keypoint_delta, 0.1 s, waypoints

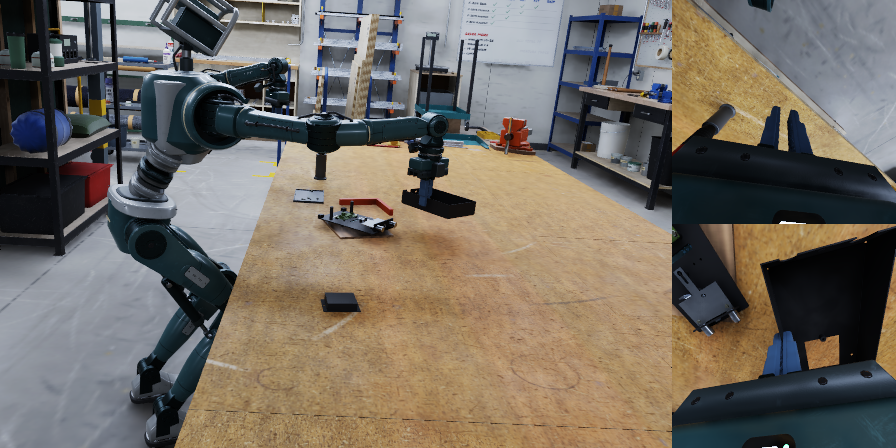R 269 418 1598, -1 100 0, 78 1 62, 1. L -202 330 2258, 0 100 0, -49 0 87, 12. Base. Camera 511, 2 30 95, 100 -6 0

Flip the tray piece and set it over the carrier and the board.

R500500497504499504497499498 L501499497499499501499500501 B490480438
